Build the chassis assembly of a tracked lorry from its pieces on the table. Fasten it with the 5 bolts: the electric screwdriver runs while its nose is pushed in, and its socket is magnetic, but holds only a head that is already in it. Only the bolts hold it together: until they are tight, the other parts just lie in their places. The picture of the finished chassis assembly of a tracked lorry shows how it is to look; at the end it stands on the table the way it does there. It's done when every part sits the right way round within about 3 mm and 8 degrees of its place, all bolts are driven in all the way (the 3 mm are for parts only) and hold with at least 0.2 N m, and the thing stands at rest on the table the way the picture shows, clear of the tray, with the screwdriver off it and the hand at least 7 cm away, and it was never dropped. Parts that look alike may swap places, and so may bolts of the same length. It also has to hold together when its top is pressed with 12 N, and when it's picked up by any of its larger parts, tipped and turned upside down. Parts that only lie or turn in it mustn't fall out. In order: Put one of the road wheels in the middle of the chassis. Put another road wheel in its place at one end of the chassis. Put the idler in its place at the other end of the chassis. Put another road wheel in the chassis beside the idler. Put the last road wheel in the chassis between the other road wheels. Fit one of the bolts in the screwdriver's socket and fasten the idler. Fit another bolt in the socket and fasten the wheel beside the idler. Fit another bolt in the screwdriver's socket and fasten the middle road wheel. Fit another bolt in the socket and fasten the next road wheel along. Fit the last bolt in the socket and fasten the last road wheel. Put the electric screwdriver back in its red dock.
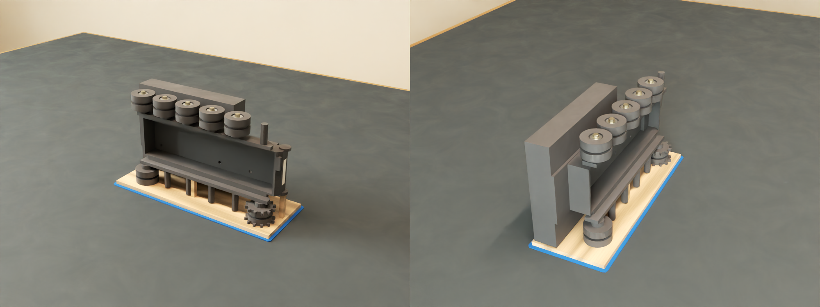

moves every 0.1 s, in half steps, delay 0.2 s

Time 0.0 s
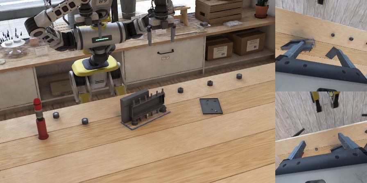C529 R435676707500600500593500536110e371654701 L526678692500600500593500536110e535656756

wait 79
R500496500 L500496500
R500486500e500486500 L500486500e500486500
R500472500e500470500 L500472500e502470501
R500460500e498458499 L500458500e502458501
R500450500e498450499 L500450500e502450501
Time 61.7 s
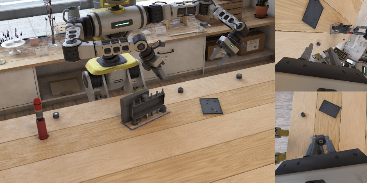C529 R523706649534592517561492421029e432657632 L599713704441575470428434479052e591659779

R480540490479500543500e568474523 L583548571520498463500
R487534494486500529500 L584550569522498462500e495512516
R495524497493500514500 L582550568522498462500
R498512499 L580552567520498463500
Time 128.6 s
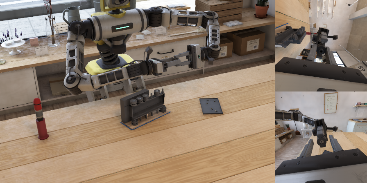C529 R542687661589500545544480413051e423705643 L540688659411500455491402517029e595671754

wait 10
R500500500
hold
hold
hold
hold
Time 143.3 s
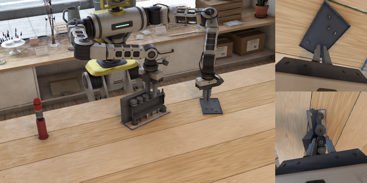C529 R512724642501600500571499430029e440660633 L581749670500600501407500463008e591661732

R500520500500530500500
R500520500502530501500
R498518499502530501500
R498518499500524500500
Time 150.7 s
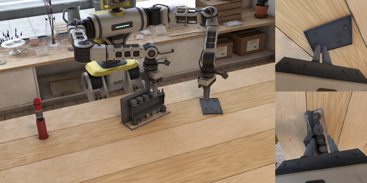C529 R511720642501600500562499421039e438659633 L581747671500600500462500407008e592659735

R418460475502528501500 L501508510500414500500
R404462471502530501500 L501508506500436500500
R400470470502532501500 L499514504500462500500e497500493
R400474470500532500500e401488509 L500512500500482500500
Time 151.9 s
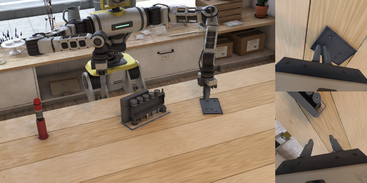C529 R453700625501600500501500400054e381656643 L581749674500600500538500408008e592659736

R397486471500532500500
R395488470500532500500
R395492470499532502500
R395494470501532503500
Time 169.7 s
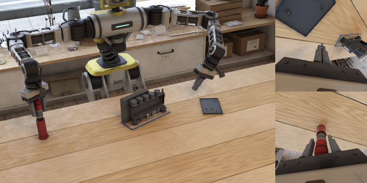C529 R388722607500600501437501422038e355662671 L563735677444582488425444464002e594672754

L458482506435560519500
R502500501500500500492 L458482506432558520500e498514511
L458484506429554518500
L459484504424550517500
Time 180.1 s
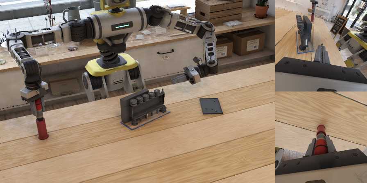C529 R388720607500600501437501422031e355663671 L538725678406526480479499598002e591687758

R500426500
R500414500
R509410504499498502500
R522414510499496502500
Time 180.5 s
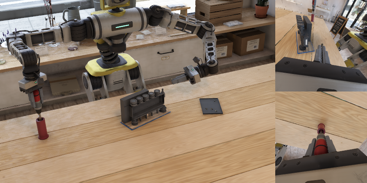C529 R387706607500600501437501422031e356662670 L538725678406526480479499598002e591687758

R546428521500492500500
R567446532501488498500
R585462541500484500500
R595472545500484500500
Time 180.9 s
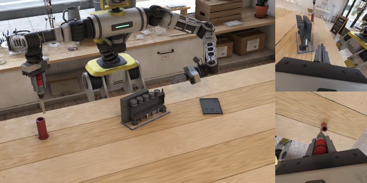C529 R394692610500600500440500420031e357661668 L538725678406526480479499598002e591687758

R597478545500484500500
R596482546501484498500
R598486547501484498500e535484458
R600488548501484498500
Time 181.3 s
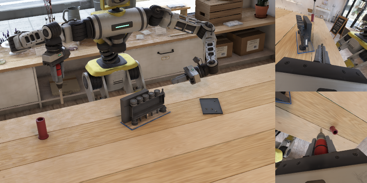C529 R414686619500600500450500413031e362660661 L538725678406526480479499598002e591687758

R601488547500484500500
R601490547500484500500e561482447
R598488547501484498500
R595488548501484498500e569466457
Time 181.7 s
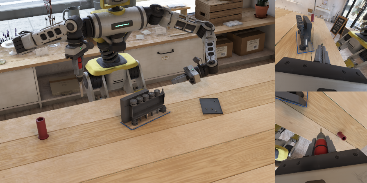C529 R438683631499600500463500407031e374656648 L538725678406526480479499598002e591687758

R598490547501482498500
R598490547500484500500e582458465
R598492547501484498500e587452473
R599492546501484498500
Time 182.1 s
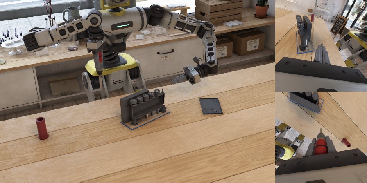C529 R459681641500600500474500403031e391649639 L538725678406526480479499598002e591687758

R601494547501484498500
R598496547500484500500
R598494547498484499500e603476496
R596496546499484497500
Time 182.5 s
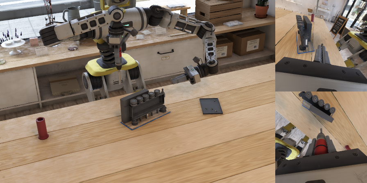C529 R480680651499600501486501401031e412642635 L538725678406526480479499598002e591687758

R596496546501484498500
R599496546500484500500
R599498546498484499500
R598500547499484497500
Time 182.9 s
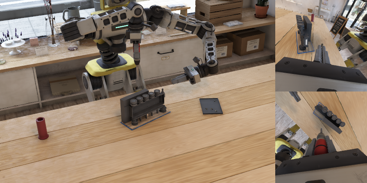C529 R502680661499600501498501400031e435638637 L538725678406526480479499598002e591687758

R598502547501484498500
R601508547501482498500
R593516544498484499500
R582522539498486499500
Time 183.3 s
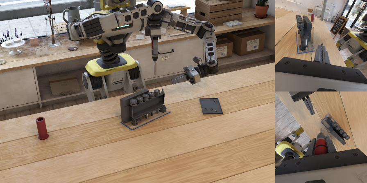C529 R523681672500600501511501401031e457638645 L538725678406526480479499598002e591687758

R559526527499490497500
R533526515501494498500
R512518503
R503508499
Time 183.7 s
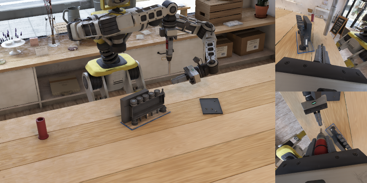C529 R536686678500600500518500402031e468640652 L538725678406526480479499598002e591687758

hold
hold
hold
hold
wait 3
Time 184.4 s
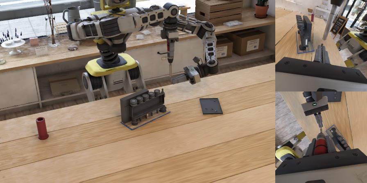C529 R536687678500600501518501402031e469641653 L538725678406526480479499598002e591687758

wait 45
R502500501
R504504501
R506508499
R507514500
R507514500 L499498502
R503512499
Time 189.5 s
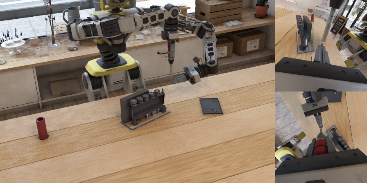C529 R538689678500600501518501402031e470642653 L538725678406526480479499598002e591687758

R500506500
hold
R500502500500506500500
R500502500500526500500
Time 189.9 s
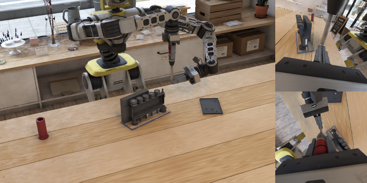C529 R538691678500600501518501402031e470643653 L538725679406526480479499598002e591687758

R500502500500550500500
R499502497500572500500
R499502497500588500500
R498502499502594501500
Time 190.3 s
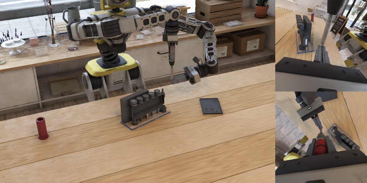C529 R538691678500600501493501400031e470643653 L538725679406526480479499598001e591687758

R500502500502594501500
R500502500502594501500
R500502500501594503500
R500502500501594503500
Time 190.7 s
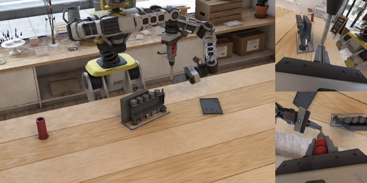C529 R538691678500600502425502434031e469640654 L538725679406526480479499598002e591687758

R500502500502592501500
R500502500502582501500
R498502499501568503500
R500502500499538502500
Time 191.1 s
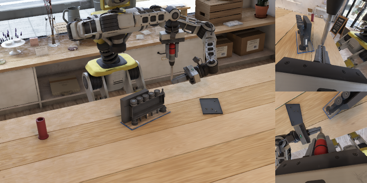C529 R538691678500600503400501494031e469637654 L538725679406526480479499598002e591687758

R500502500500508500500
hold
R500500500 L501498498500500500500
hold
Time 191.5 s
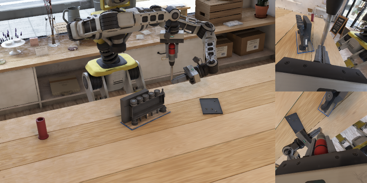C529 R538691677500600503401500510031e469636654 L538725679406526480479499598001e591687758

R499500502500498500500
R500500500
hold
hold
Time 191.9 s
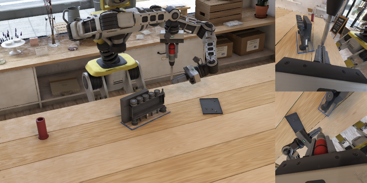C529 R538691677500600503400500509031e469636654 L538725678406527480479499598002e591687758

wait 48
R499494502
R501486503
R503478507
R503476509
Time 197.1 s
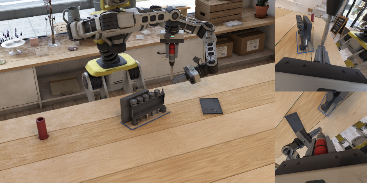C529 R538691678500600503400500509031e469636655 L538725678406526480479499598002e591687758

R501482506
R501492503 L499502502
hold
R500498500
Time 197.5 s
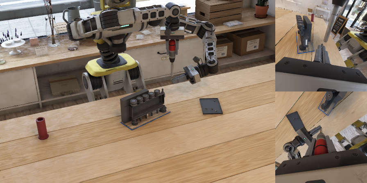C529 R538687679500600503400500509031e469634656 L538725678406526480479499598002e591687758

hold
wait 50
R498502499499500497500
R495506497
R492512495501500496500
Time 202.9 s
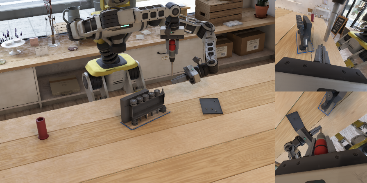C529 R538687679501600503400501509031e469634656 L538725679406526480479499598002e591687758

R492516495502500494500
R492514495502500494500
R495512497 L500498500
R498508499501500498500
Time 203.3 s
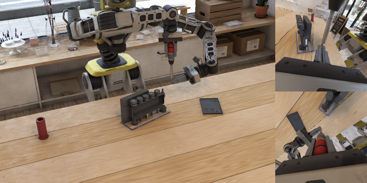C529 R537690678505600503401504509031e466636652 L538725679406526480479499598002e591687758

R500506500501496498500
R500502500498480499500
R500502500497458498500
R500502500497434498500
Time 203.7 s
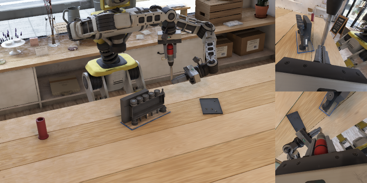C529 R536691677506600504400505503031e465636651 L538725679406527480479499598002e591687758

R500502500495416497500
R500502500495408497500
R500502500493406496500
R500502500495406497500
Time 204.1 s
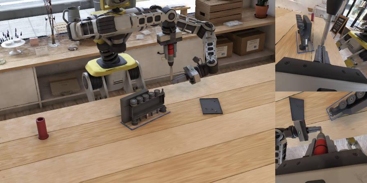C529 R536691677505600504415507449031e466639650 L538725679406527480479499598002e591687758

R500502500495406497500 L500498500
R502500501495406497500
R502500501495406497500
R500500500496414495500
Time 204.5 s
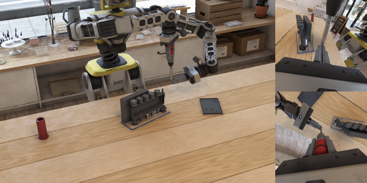C529 R536692677505600503468505405031e466642650 L538725678406527480479499598001e591687758

R500500500496426495500
R500500500497452498500
R502500501500484500500
R500498500500502500500
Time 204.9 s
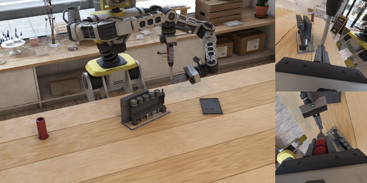C529 R536692677505600503520502402031e467644649 L538725678406527480479499598001e591687758

hold
R500496500
hold
hold
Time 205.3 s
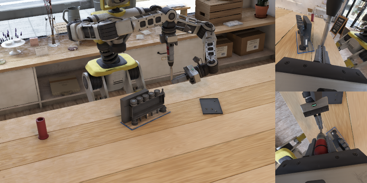C529 R536692677505600503519502402031e467644649 L538725678406526480479499598002e591687758

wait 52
L500502500500500500514
L500502500500500500507
hold
hold
hold
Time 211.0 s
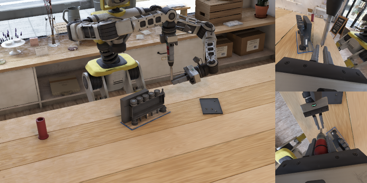C529 R537691677505600503519502402031e467644649 L538725679406526480479499598007e591687758

hold
R498494499
R497482498 L504498501
R489468488 L515498503504500498500
R475456472 L531496504516498494500
R459454454499500502500 L545498501532496487500
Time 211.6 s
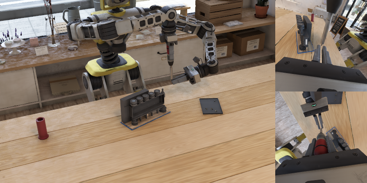C529 R536689677505600503519502402031e466643649 L539725679406526480479499598007e591687758

R442460436 L552500493550492478500
R433470423498500503500 L555504486565488471500
R429478418 L553508477571482468500
R429486418499500504500 L553514470572476463500
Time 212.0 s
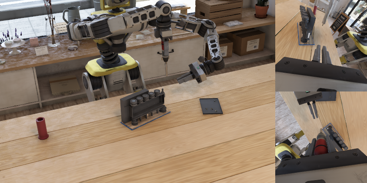C529 R528681668505600503519502402031e458640645 L547725678409539485475479595007e592683756

R429492418 L549520465567470460500
R429496418498500503500 L547522464563466458500
R428500417 L547526464560464456500e489470429
R429508418498500503500e432508484 L546528463555460452500
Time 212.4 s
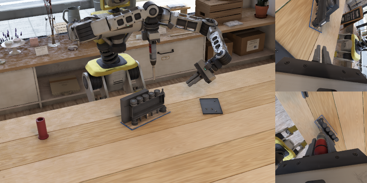C529 R511678648502600502519501402031e438641636 L560728672427569500447444563007e592677740

R433518420 L546530463552456450500
R441526433498500503500 L543532464546454449500
R455534452 L541538467541452445500
R475532472 L536542471533452445500
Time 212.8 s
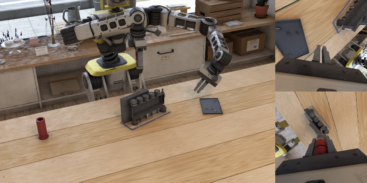C529 R498680633501600500519500402031e427643634 L569733665450586512418448525007e589672728

R490522489 L530546479528452446500
R498510496 L521546485520460455500
L513538492512474470500
R502500501 L507526497505488484500
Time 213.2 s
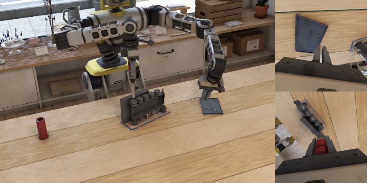C529 R491687625500600500519500402031e421647633 L577743658483595526403489478007e580671712

L502514501502496494500
hold
hold
hold
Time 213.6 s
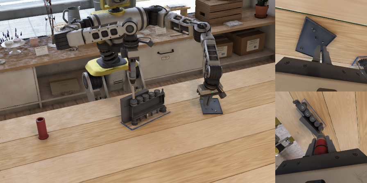C529 R491687625500600500519500402031e421647633 L578748658491595528405500470007e578673710

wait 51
R499500502
R497502501
R497504501
R500504500
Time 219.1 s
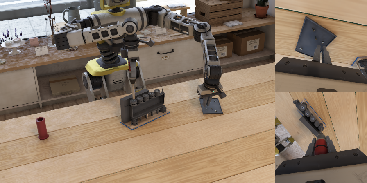C529 R491687625500600500519500402031e421647633 L578748658491595528405500470007e578672710

R500504500
R500502500
hold
hold
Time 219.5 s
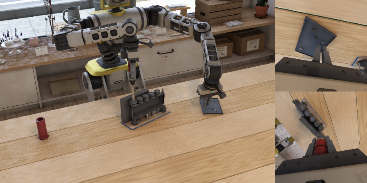C529 R491689625500600500519500402031e420648632 L578748658491595528405500470007e578672710

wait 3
Re504514498
hold
R500500500
hold
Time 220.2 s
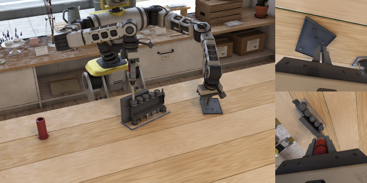C529 R491689625500600500519500402031e421650632 L578748658491595528405500470007e579673710

hold
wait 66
L500502500
L499506497500504500500
L499510497
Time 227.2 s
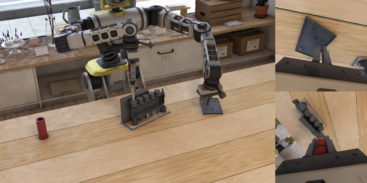C529 R491689625500600500519500402031e421650632 L578748658491595528405500470007e579673710

L500514500500504500500
L500514500500504500500
L500512500
hold
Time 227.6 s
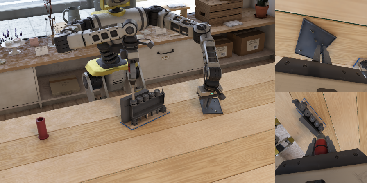C529 R491689625500600500519500402031e421650632 L578750657492595529404500473007e578674710

hold
L500502500
L500502500500500500497
hold
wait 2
